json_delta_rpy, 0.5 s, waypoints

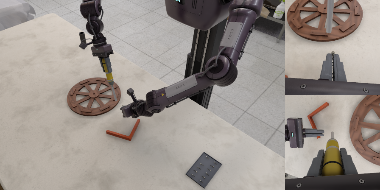R 434 -208 1011, 12 42 -90, 7 -91 -41, 30. L 451 -79 844, -5 -78 -63, -99 13 -8, 2. Base. Camera 950 569 1739, -50 -51 -70, -71 70 -1

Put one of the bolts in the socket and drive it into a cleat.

{"right": {"position": {"x": 0.6, "y": 1.2, "z": -2.4}, "rotation": {"roll": 0.1, "pitch": 0.0, "yaw": 0.0}, "grip": 0.00}, "left": {"position": {"x": 8.9, "y": -40.4, "z": -6.4}, "rotation": {"roll": -4.6, "pitch": -0.4, "yaw": -0.1}, "grip": 0.00}, "base": {"forward": 0.0, "left": 0.1, "turn_left": 0.0}}
